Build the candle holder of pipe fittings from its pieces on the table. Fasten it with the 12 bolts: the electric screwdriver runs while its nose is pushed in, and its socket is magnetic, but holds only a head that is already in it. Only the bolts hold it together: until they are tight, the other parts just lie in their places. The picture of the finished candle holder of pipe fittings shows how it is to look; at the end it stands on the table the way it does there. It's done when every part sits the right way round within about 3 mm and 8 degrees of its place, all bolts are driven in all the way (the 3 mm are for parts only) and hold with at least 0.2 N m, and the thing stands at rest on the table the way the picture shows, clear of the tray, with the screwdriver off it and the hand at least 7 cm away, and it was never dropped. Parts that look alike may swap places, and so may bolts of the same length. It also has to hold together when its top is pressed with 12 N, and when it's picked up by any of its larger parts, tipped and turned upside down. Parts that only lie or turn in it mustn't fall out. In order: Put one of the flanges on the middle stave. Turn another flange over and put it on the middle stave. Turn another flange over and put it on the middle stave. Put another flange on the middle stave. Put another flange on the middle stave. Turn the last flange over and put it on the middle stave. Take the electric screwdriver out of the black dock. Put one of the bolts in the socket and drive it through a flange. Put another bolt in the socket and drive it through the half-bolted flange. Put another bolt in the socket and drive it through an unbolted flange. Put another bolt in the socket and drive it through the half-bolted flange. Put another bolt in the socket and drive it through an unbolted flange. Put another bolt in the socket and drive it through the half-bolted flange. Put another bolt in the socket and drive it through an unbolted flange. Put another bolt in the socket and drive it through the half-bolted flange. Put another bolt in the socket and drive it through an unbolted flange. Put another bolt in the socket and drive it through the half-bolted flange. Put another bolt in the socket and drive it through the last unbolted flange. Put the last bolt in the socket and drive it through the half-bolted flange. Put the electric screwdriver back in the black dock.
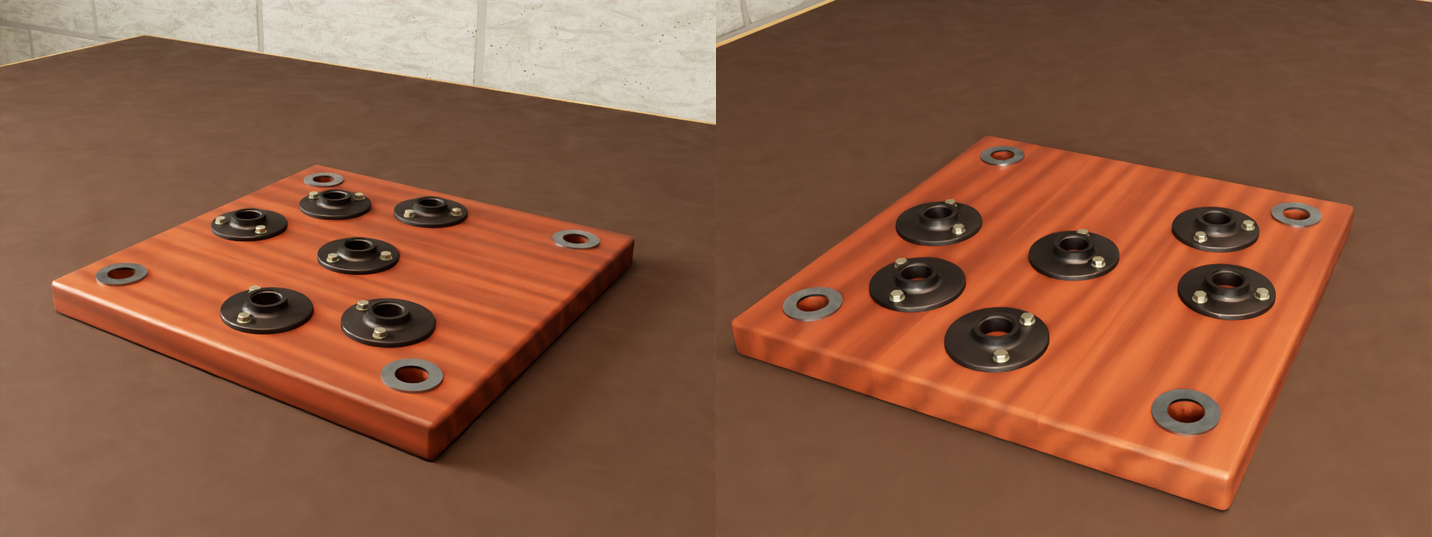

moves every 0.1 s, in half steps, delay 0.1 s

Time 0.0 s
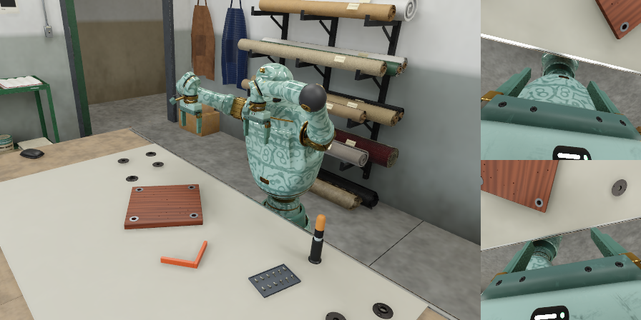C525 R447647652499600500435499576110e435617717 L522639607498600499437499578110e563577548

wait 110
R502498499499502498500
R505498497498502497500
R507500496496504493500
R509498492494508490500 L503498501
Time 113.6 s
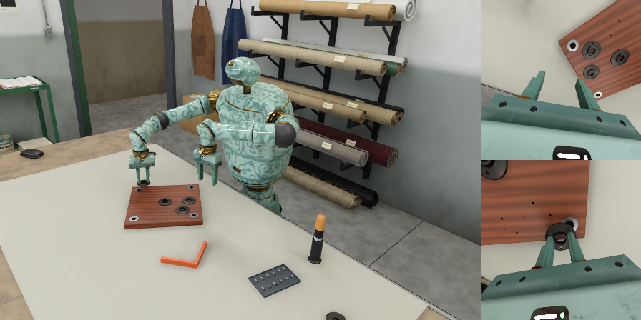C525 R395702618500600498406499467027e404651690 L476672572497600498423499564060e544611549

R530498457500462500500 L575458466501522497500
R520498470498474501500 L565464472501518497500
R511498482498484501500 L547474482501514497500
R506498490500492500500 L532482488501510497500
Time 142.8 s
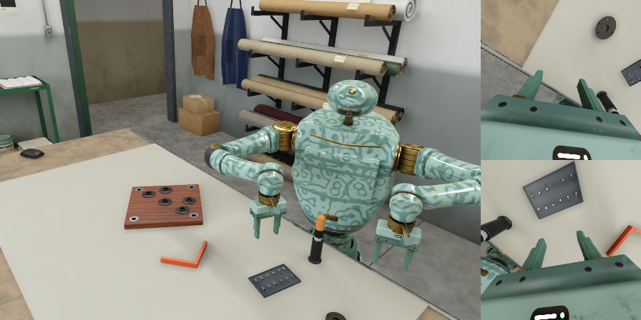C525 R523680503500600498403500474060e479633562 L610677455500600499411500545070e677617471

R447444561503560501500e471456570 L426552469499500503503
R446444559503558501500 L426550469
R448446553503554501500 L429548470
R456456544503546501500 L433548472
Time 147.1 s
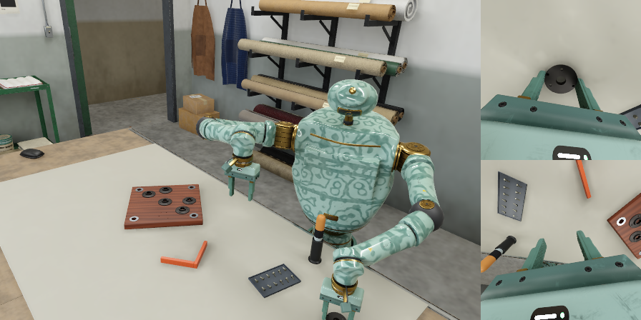C525 R504661524499600500410499543060e473620585 L577715442499600499411499545059e640642472

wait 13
R503500501499500498503
R517502493495498487500 L501484502
R536508482488494475492 L501464502
R560512468478488457500 L498440508503498505500
R582514457468484440494 L495428519507496512500
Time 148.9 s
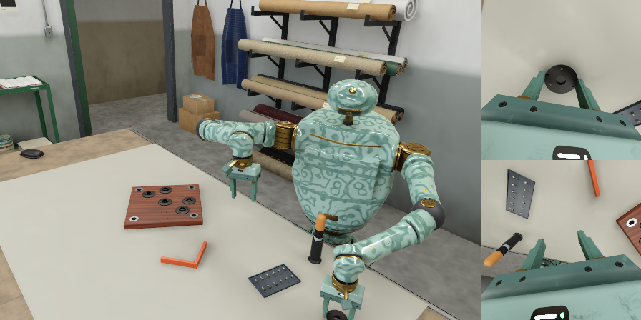C525 R508663521508600495409510541058e472623586 L577712442499600499411499545059e641640471

R592512451463484432500 L487430542515490530500
R593508448458486427496 L482438568527482551500e599494487
R594508447453488428500 L480444581539478563500
R593508448452488429496 L477442583545476566500
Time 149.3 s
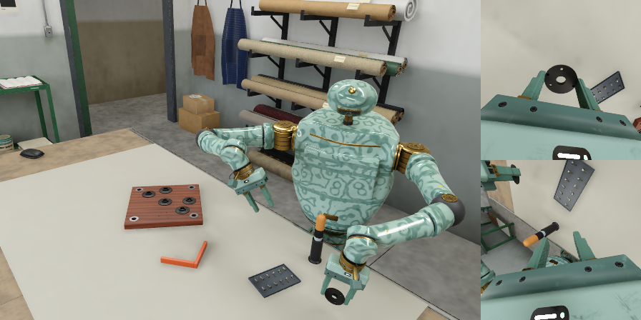C525 R531667509561574472427566517048e472639590 L574696453469595511412467533059e661636468

R591506449450490430500 L475436589548478567500
R587506451451496431500 L477430592551480568500
R574506460458500444500 L482430592553484567500
R561502469469502458500e553608483 L485434590554486566500
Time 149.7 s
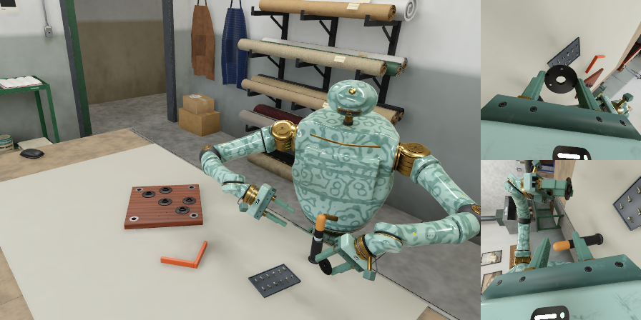C525 R549668499588528461465593488044e476656588 L569683470431566530432426504059e676645471

R544498479480502474500 L488442574549490557500
R530498487490500487503e534548487 L490450559543494547500
R521496492496500493500 L495462542532498535500
R516498495498500497496 L498472532521498525500
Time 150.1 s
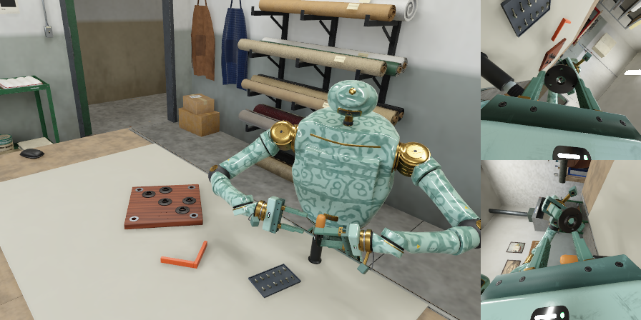C525 R560668493591502458486595472047e487674584 L566669487409515539471410467059e686665482

R508498498499500498500e508514498 L499480522515500517500
R503498501 L501486513510500510500e498532517
hold
L500498504501500502500
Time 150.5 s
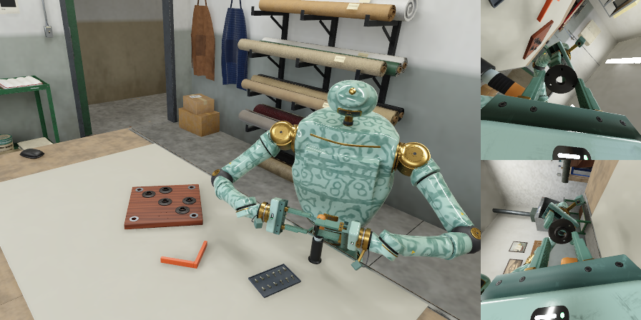C525 R561668492591500458487595472042e488676583 L566665491408501540481411458059e686672485

hold
hold
L500498500
hold
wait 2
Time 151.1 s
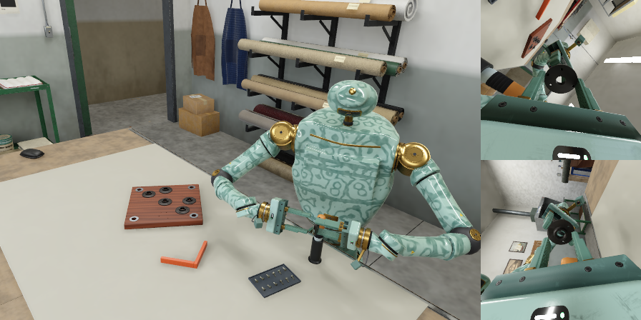C525 R561668492591500458487595472042e488676583 L566665491408501540481411458059e686672485

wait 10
R504500500
R506500499
R508498498
R508498498
R508500498500502500500
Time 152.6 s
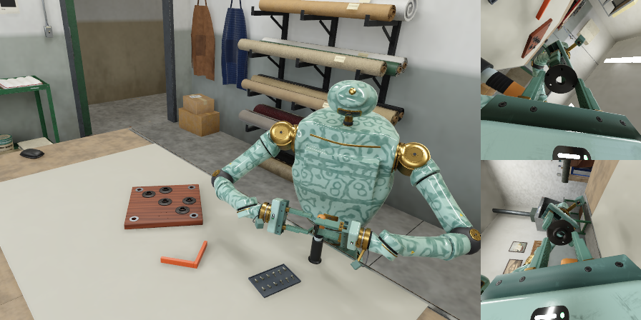C525 R563668492591500458487595472042e488676582 L566665491408501540481411458059e686672485

R506500499
R507498500
R508498498
R508498498
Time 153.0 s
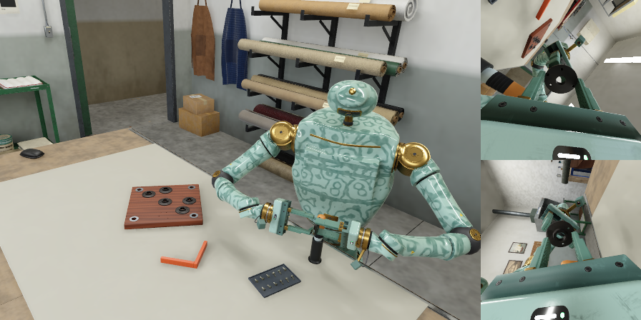C525 R564668491590500457487595472042e489677581 L566665491408501540481411458059e686672485

R508498498
R508498498
R508500498
R508500498
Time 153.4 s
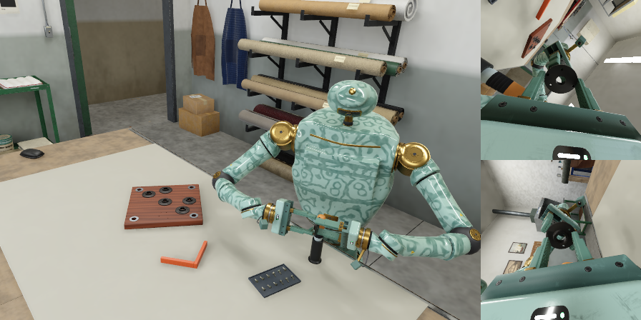C525 R566668491590500457487595472042e489677580 L566665491408501540481411458059e686672485

R508498498
R508498498
R508498498
R511500498
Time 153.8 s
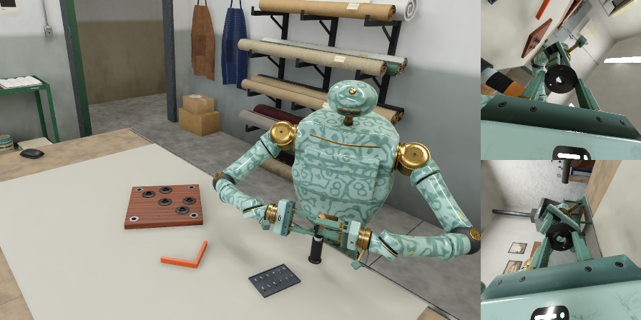C525 R567668490590500457487595472042e490677579 L566665491408500540481411458059e686672486

R499500503 L499498503
hold
hold
L500500500
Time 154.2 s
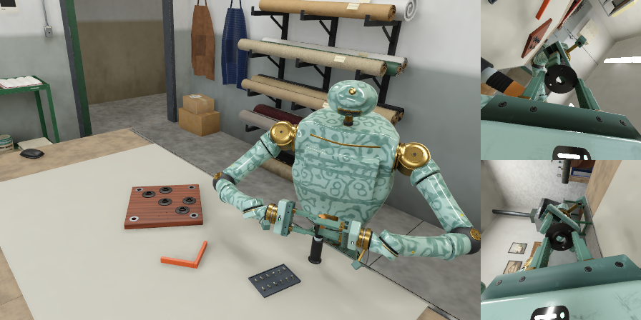C525 R567668490590500457487595472042e490677579 L566665491408500540481411458059e686672485

hold
hold
R501498502500500500460
R499498503500500500460
R499500503500500500467
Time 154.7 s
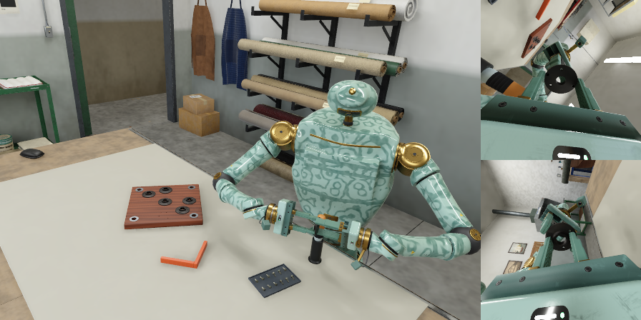C525 R567668490590500457486595472028e490677579 L566665491408500540481411458059e686672485

hold
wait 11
L501498502500500500515
hold
hold
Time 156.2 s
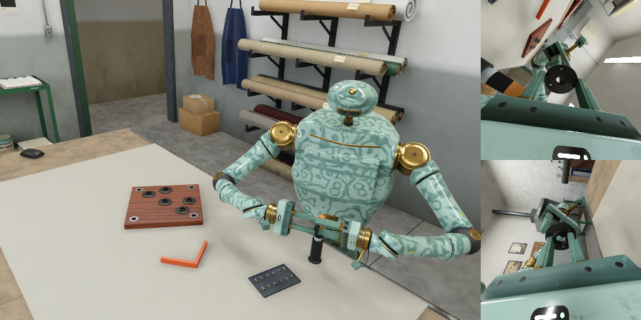C525 R567668490590500457487595472027e489677580 L566665491408501540481411458059e686672485

L500500500
hold
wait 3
R495498503 L504498500
R477496509 L519498493e515506510
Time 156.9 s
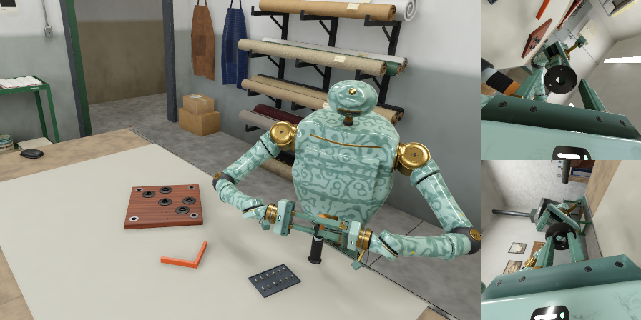C525 R567668490590500457487595472027e489677580 L566665491408500540481411458074e686672485

R456498516500500504500 L539498484496500498503
R435510524505500513500 L566500473484500484500
R418520527511500519500 L585500467470502469493
R409524527514500524500 L592496467457506453500
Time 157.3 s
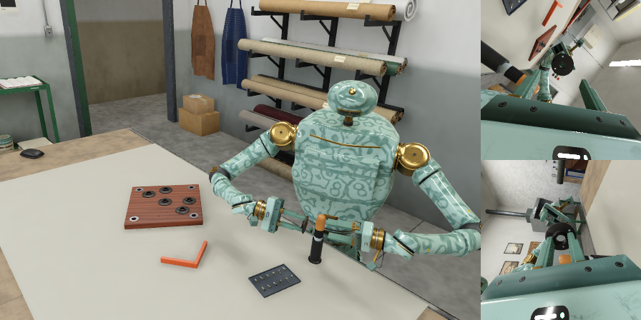C525 R553670495590510457478595476027e483671588 L580665485409517539470410469070e697663486

R402524527515500526500 L597494467447510441496
R398524527515500526500 L602496464446514434500
R399522529516500528500 L606496459446516432500
R402524531516500528500 L608494456448520431500
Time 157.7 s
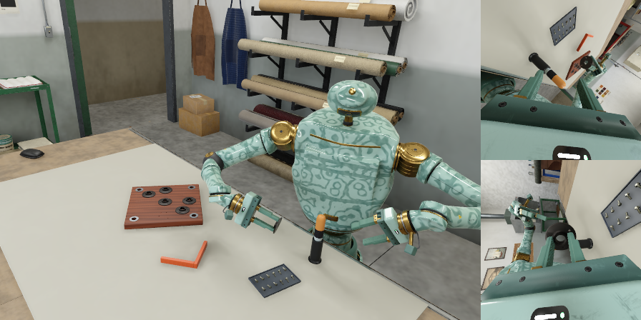C525 R530676501585532459459590487027e477659595 L602665477433569529430429507066e705641483

R403524533516500528500 L608488456450522430495
R402524531516500528500 L605486462456524433500
R401524530516502528500 L598486469464522438500
R405524528514502529500 L576488476473518449500
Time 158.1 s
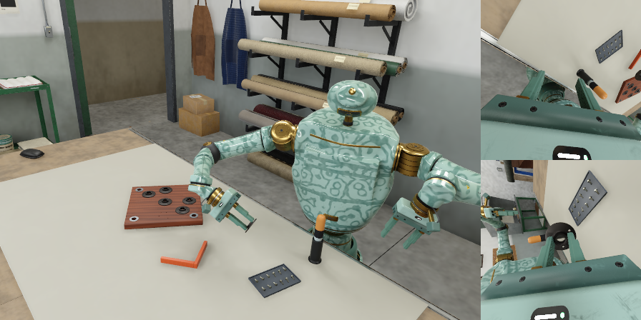C525 R509681508576554464442581497027e474651600 L625663469478597508410477537061e704628481

R406522529514502529500 L553488483482514464500
R403524533516502528500 L535492489489510477500
R402526538516502528500 L522494494494506485503
R407524547514502529500 L511496498498502492500
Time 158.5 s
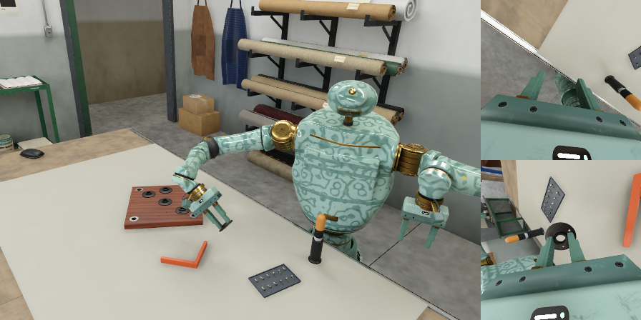C525 R490686514564570469428569505027e473648601 L633661466496600500411497545062e703624481

R410522557514502529500 L503498501498500497496
R415520565516502528500
R421522571516502528500
R422524573514502529500
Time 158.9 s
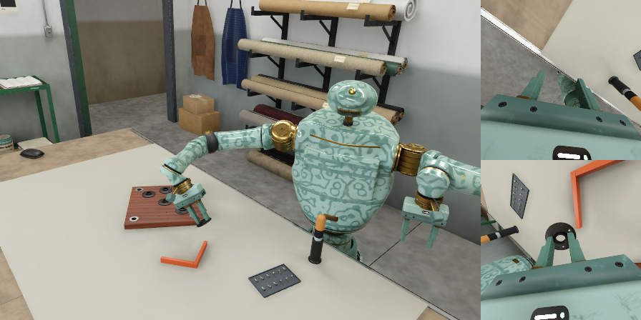C525 R468691529546586478414549514027e473642607 L634661466499600498411500545060e702623481

R422524573514502529500
R422524573514502529500
R422522573513502527500
R421520571513502527500
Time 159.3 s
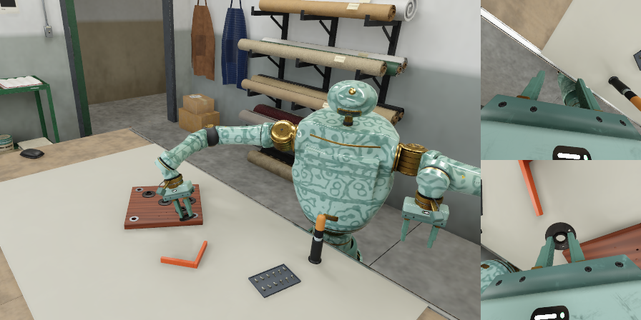C525 R452696544528595485407531519027e473638613 L634661466499600498411500545060e702623481

R420518570514504529500
R424518568513504527500
R431518561511502523500
R447514545508500518500
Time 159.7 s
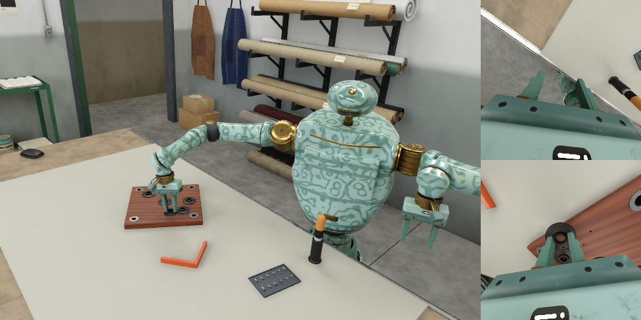C525 R435700559509599495403510523027e474635618 L634661466499600498411500545060e702623481

R463510528505500513500
R478506518503502510500
R488502511501502506500
R495500507
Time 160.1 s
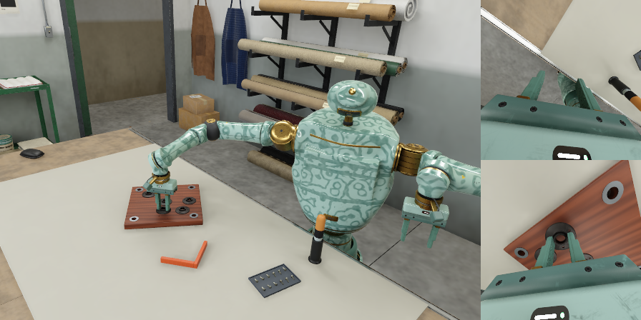C525 R427702565499600498403500524027e475634619 L634661466499600498411500545060e702623481

hold
hold
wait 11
R501502502
R504516502500498500500
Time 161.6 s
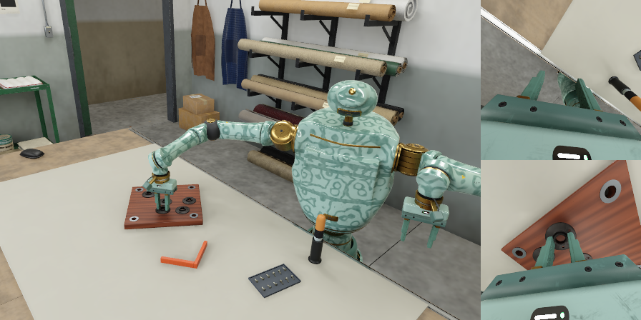C525 R427702565499600498403500524027e475634619 L634661466499600498411500545060e702623481

R505528504501496502500
R502526503501496502500
R500518504
R499510503
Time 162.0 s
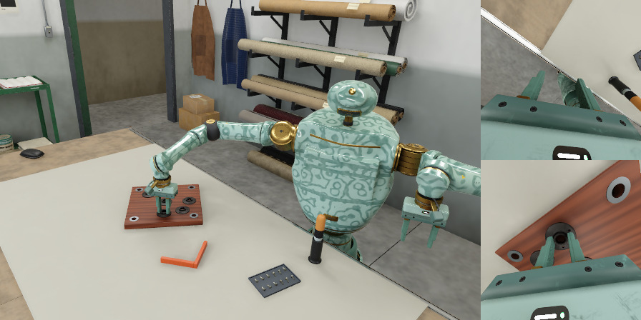C525 R427708566499600499402499522027e475635619 L634661466499600498411500545060e702623481

R500506500
R502506499
R502508499
R502510499
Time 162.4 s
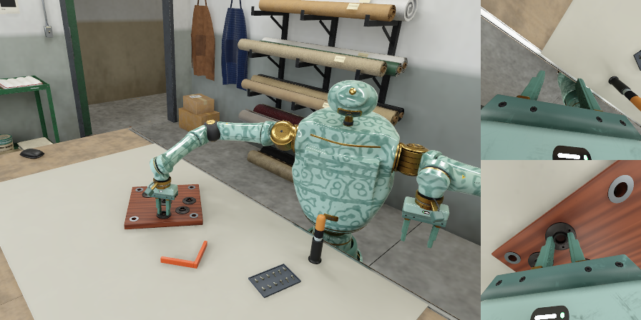C525 R427709566498600499402498522027e475635619 L634661466499600498411500545060e702623481

R504510500
hold
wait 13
R502506499
hold
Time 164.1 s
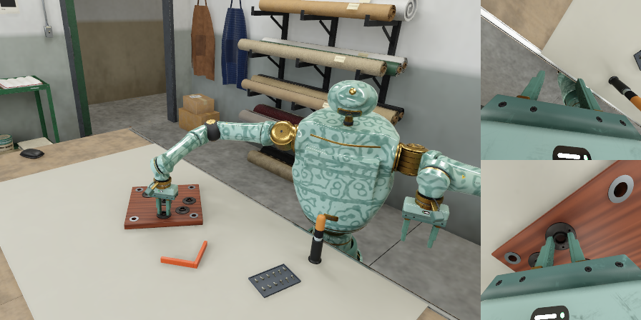C525 R427709566498600499402498522027e475635619 L634661466499600498411500545060e702623481

R504504500
hold
R503504501
hold
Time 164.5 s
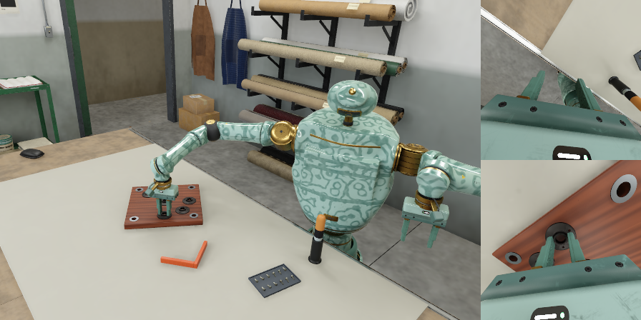C525 R428709566499600499402499522027e475635619 L634661466499600498411500545060e702623481

hold
R501504502
R501506502
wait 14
R499506503500500500514
R501504502
hold
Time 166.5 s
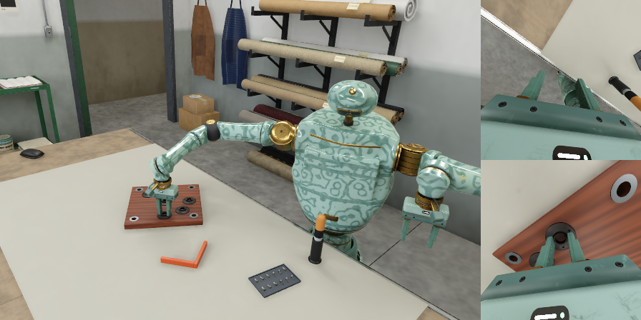C525 R428709566499600499403499522036e475635619 L634661466499600498411500545060e702623481

R500498500
hold
hold
R501496502500500500506
R501486502
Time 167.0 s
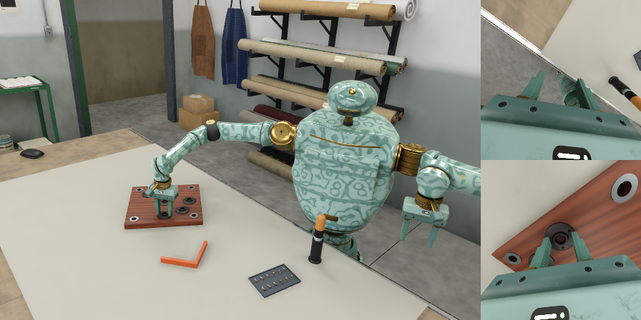C525 R428710566499600499402499522041e475635619 L634661466499600498411500545060e702623481

R501472502500500500509
R503460501
R502456499500500500505
R502464499
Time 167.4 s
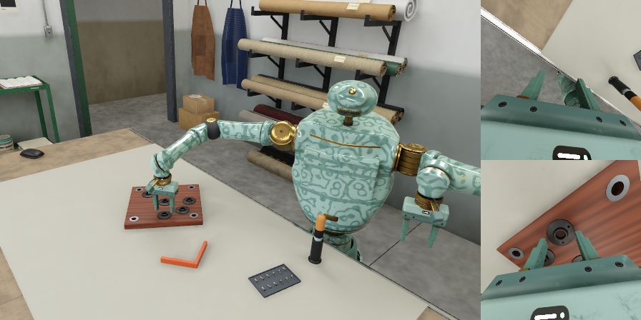C525 R428703566499600499402499522061e475632621 L634661466499600498411500545060e702623481

R501474502
R501484502
hold
R500500500
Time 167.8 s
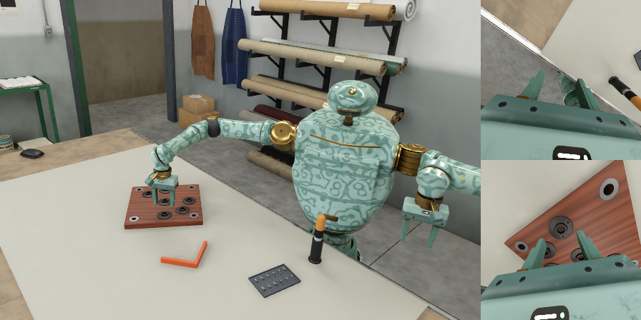C525 R428698566499600499402499522061e475631621 L634661466499600498411500545060e702623481

hold
hold
hold
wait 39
R500486500
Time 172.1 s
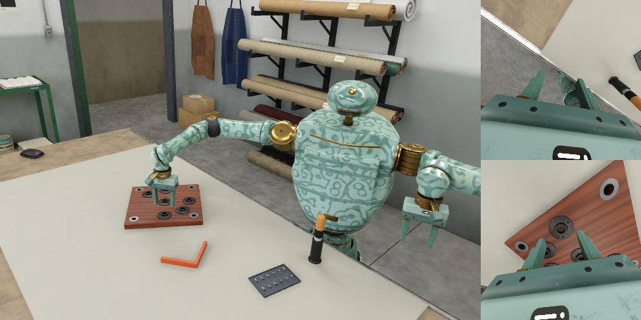C525 R428698566499600499402499522061e475631621 L634661466499600498411500545060e702623481

R499466498
R500442500
R503422501500502500500
R504406500500504500500
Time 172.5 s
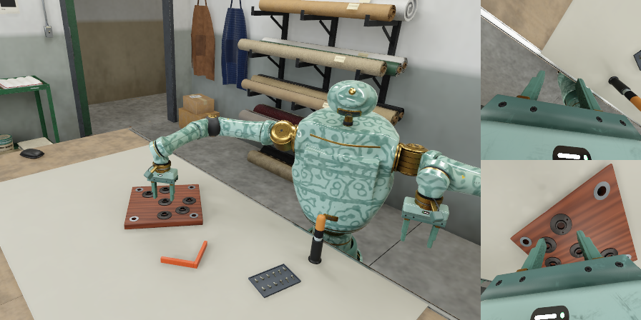C525 R428686566499600499403499523061e476629622 L634661466499600498411500545060e702623481

R502398499502504499500
R504404500502504499500
R511416496
R528434488500502500500
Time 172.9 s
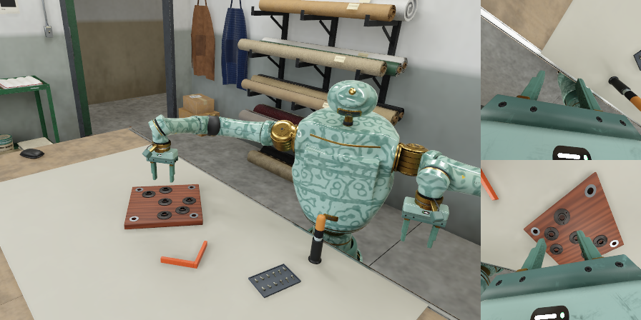C525 R429667566499600499403499525061e475629620 L634661466499600498411500545060e702623481

R550458478500504500500
R570478473
R586492469502504499500
R594498466
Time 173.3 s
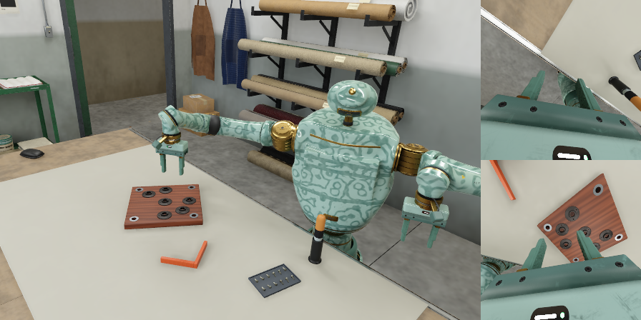C525 R444659560498600499404498528061e475628620 L634661466499600498411500545060e702623481

R597500467501502497500
R599502468498504497500
R600502465
R599500463501502497500e491510468
